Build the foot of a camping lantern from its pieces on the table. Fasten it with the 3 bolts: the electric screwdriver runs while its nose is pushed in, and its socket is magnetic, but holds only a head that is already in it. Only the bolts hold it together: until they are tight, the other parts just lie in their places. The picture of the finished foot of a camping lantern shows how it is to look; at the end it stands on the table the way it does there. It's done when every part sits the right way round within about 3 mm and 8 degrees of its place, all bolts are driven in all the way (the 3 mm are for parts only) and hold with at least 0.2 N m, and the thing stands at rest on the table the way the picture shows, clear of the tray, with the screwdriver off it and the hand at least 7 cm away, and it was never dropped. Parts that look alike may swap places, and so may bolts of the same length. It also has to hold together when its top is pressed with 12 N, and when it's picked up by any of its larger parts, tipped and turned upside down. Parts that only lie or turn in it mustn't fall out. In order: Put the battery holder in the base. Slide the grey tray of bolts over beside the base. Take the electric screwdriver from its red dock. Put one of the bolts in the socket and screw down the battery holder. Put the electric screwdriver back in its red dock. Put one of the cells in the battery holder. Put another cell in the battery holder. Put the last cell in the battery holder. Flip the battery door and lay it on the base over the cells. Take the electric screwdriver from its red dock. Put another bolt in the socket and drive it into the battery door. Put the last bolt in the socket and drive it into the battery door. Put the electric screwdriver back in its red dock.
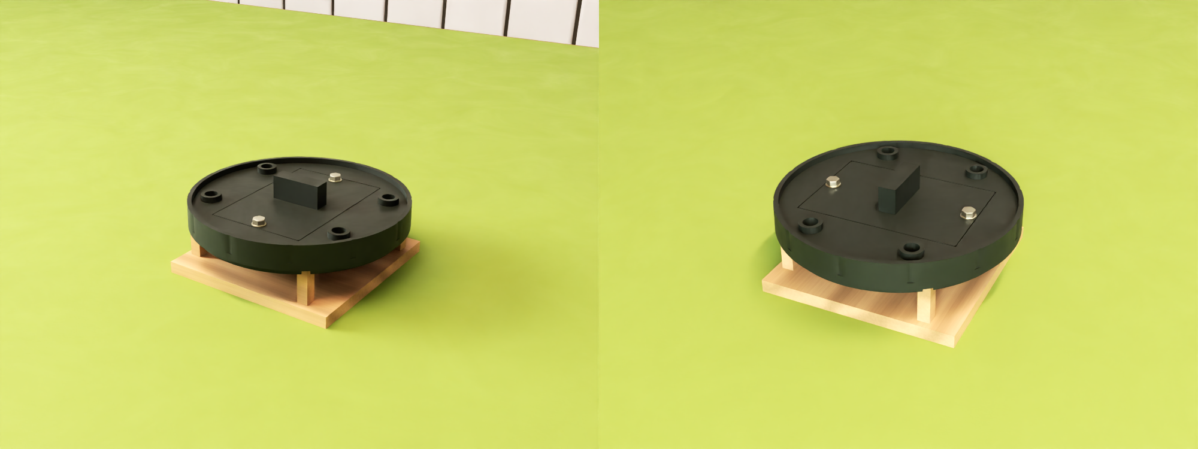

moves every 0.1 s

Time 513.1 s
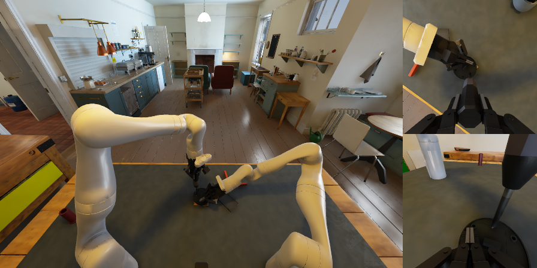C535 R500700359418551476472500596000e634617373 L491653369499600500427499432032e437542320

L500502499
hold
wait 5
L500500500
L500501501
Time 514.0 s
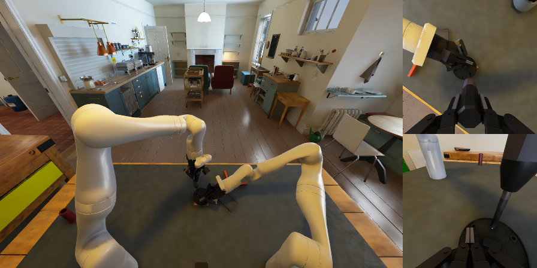C535 R500700359418551476472500596000e634617373 L491653369499600500427499432032e437542320

L500502501
L500502501
L500503500
L500504500
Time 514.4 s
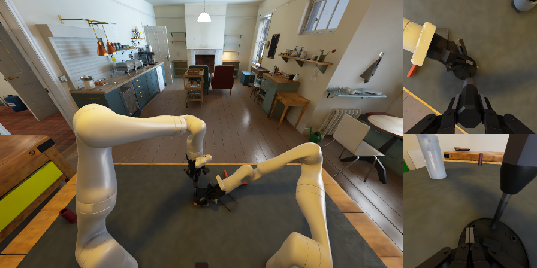C535 R500700360418551476472500596000e634617373 L491654369499600499427499432032e437543321

L500505500
hold
hold
hold
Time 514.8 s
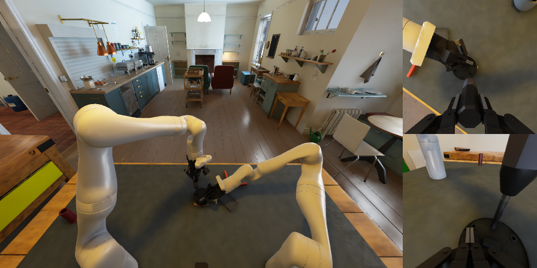C535 R500700360418551476472500596000e634617373 L492654369498600499427498432032e437543321

hold
L499504500
hold
hold
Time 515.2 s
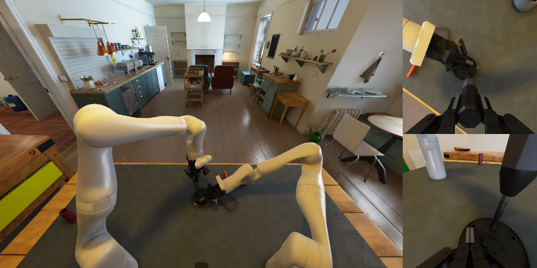C535 R500700360418551476472500596000e634617373 L491655369499600499427498432032e437543321

hold
L500504500
hold
hold
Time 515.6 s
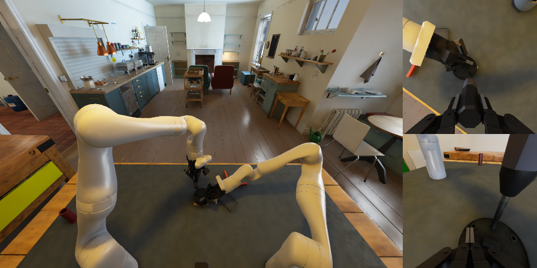C535 R500700360418551476472500596000e634617373 L492655369499600499427498432032e437543321

hold
L499504500
hold
hold
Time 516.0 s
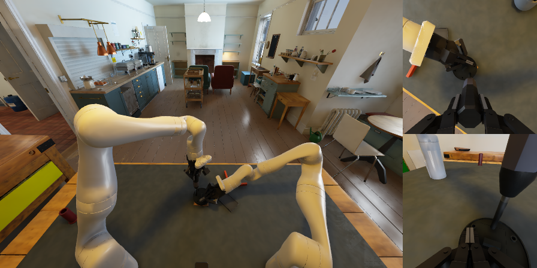C535 R500700360418551476472500596000e634617373 L491655369499600499427498432032e437543321

L500504499
hold
L500504500
L499504500
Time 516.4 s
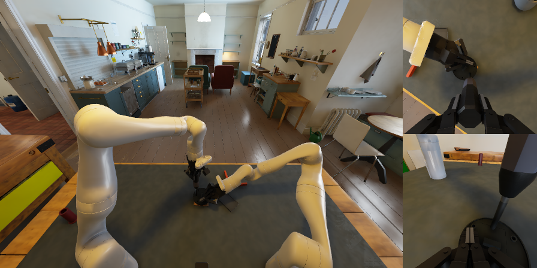C535 R500700360418551476472500596000e634617373 L492655369498600499427498432032e438543321

hold
hold
L500504500
hold
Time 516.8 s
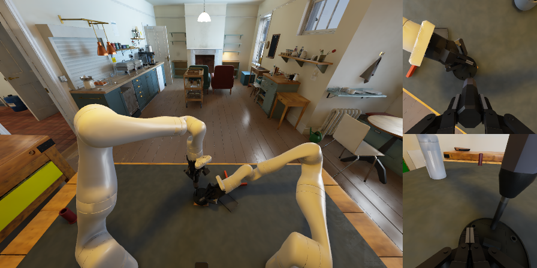C535 R500700360418551476472500596000e634617373 L491655369499600499427498432032e437543321

L499505500
hold
hold
L500504500
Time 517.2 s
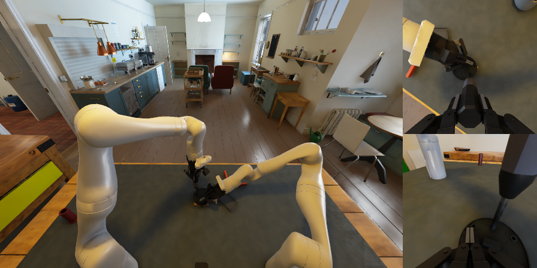C535 R500700360418551476472500596000e634617373 L491655369499600499427498432032e437543321

hold
hold
hold
hold
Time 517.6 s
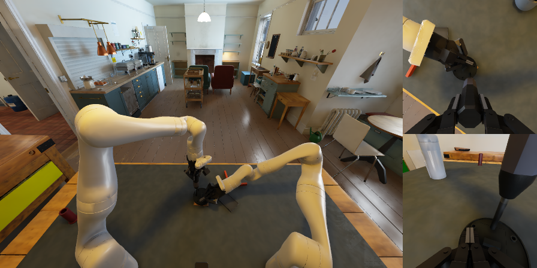C535 R500700360418551476472500596000e634617373 L492655369498600499427498432032e438543322

hold
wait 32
L499500500
L499495500
L500488499
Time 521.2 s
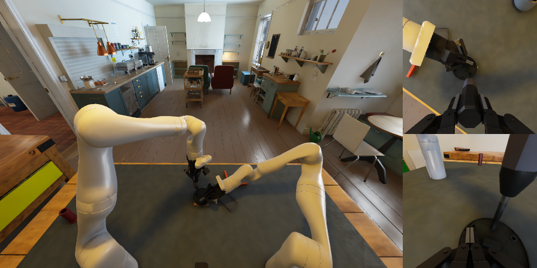C535 R500700360418551476472500596000e634617373 L491655369499600499427499432032e437543321

L499481499
L490474498500502500500
R501505500 L477476496499504500500
R500501500 L463481494500507500500
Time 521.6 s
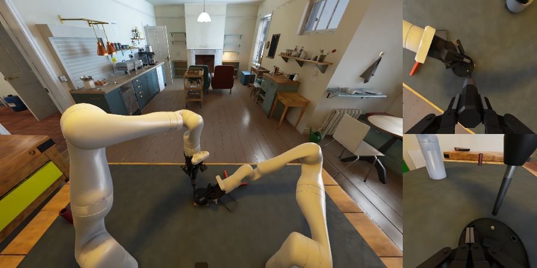C535 R500700360418551476472500596000e634617373 L487646368499600499425499434032e433540316

R501495500500500498514 L453488491500509500500
R505487501 L448494490500510500500
R509479502501500500508 L448494491500510500500
R512473504 L450495491500509501500
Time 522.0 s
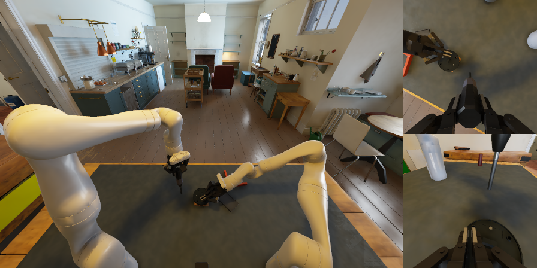C535 R502695360418553476472500596017e635611371 L466643364499600500416499446032e422536304

R513466503500500500540 L450495491500509501500
R520465504499500500540 L451495492500509500500
R530470505499500500540 L453495492500509500500
R540480507500500500540 L455495492499508501500
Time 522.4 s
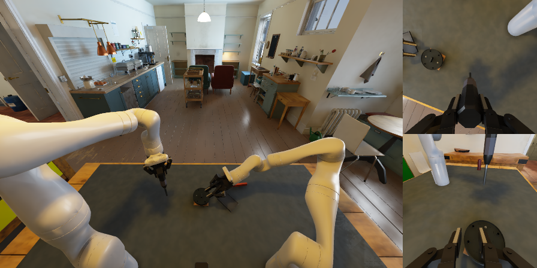C535 R510682362418553477473500596040e643599360 L445641361500600500410500457032e417534292

R548489508500499500520 L456496492500508501500
R552495509e533499466 L456496493500508500500
R553497510 L457496492500508500500
R551497508 L458495493500508501500
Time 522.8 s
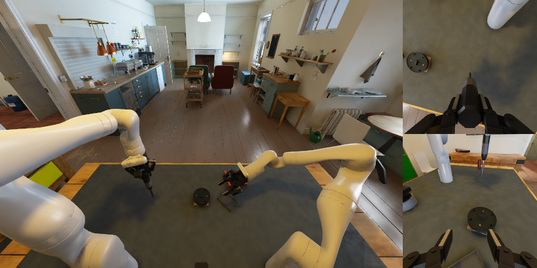C535 R531678365419553477472500596060e656597345 L427640357500600500405500469032e415534284

R549496507 L458495492500508501500
R542496506 L457495492500507500500
R535497506 L457495492500507500500
R525499504 L458496493500508500500
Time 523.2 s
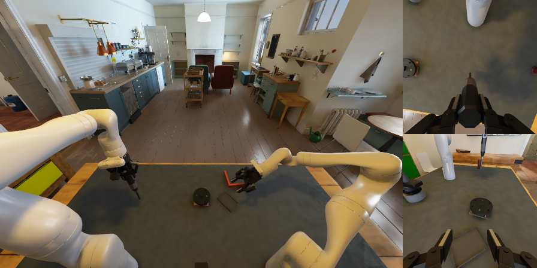C535 R549676368418553477472500596060e664597334 L409638354500600500402500480032e416534279

R518500502 L458496493500508501500
R509501501 L458495492500508501500
R504501501 L458495492500508501500
L458496493500508500500
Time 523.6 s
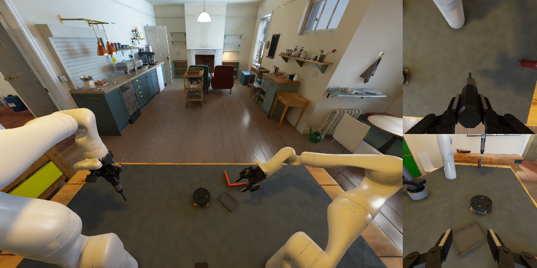C535 R554676368419553476472500596060e666598332 L391637351499600501400499492032e416534279

L458497493499507500500
L458496493500507500500
L458495493500508501500
L458495493500508501500
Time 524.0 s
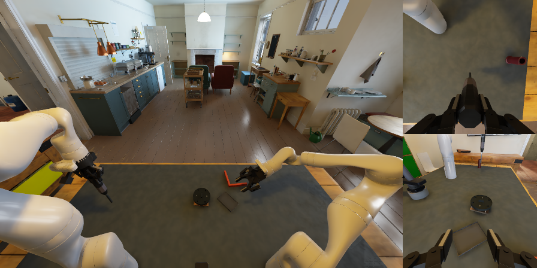C535 R554676368419553476472500596060e666598332 L375636348500600501400500502032e415534285

L458496492500508500500
L457496492500508500500
L456496492500508500500
L455497492500508501500
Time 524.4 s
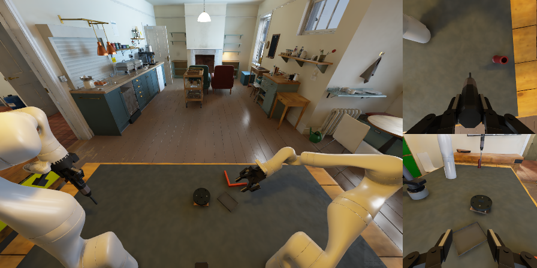C535 R554676368419553476472500596060e666598332 L357634345500600501401500514032e411535294

L454497491500508501500
L452496491500509500500
L451494491500509500500
L449494491500509500500
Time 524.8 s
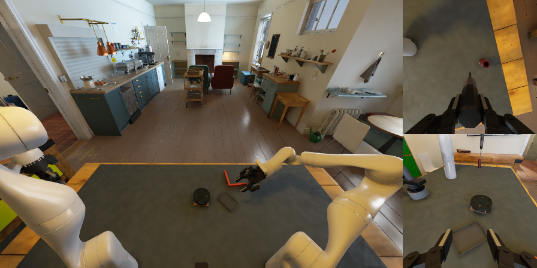C535 R554676368419553476472500596060e666598332 L335632340500600501404500528032e402537304

L449496491500510501500
L459507492500508501500
L473519496500505501500
L486530499
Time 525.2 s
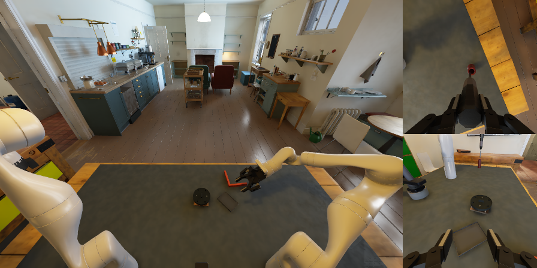C535 R554676368419553476472500596060e666598332 L317635338500600501408500539032e390541312

L495535500
L501537500500500500500
L502535500
L501530500
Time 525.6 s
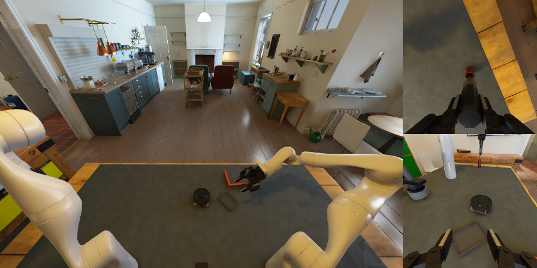C535 R554676368419553476472500596060e666598332 L316651337500600501408500540032e386543315

L501523500
L500516501
L500512500
L500508500
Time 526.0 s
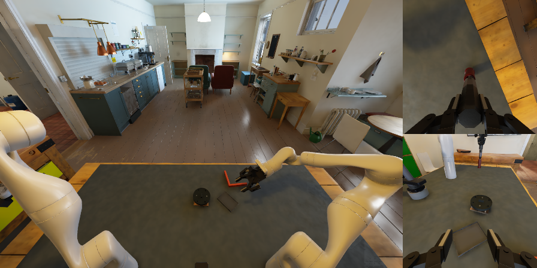C535 R554676368419553476472500596060e666598332 L316659338500600501408499540032e384545317

L501507499
L500505499
L500502500500500500525
hold
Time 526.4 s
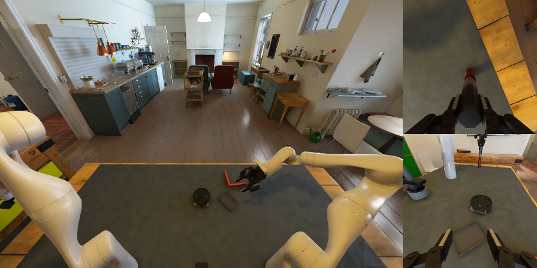C535 R554676368419553476472500596060e666598332 L316662337500600501408500539033e383545317

hold
hold
hold
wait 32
L500499500
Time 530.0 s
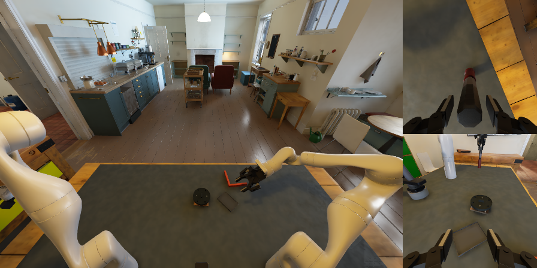C535 R554676368419553476472500596060e666598332 L316662337500600501408499540057e383545317

L500494500
L500486500
L500478500
L500474500
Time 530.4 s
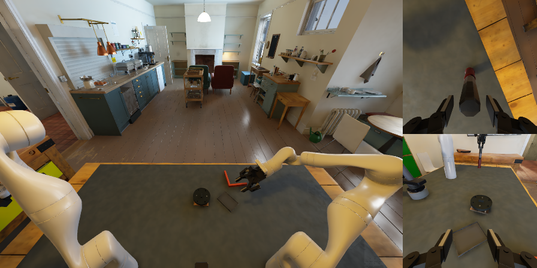C535 R554676368419553476472500596060e666598332 L316657337500600501408499539057e385544316

L500475500
L500479500
L500484500
L500489500
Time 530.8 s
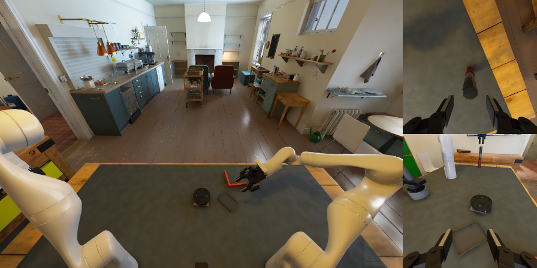C535 R554676368419553476472500596060e666598332 L316647337499600501408499540057e387542313

hold
hold
L500500500
hold
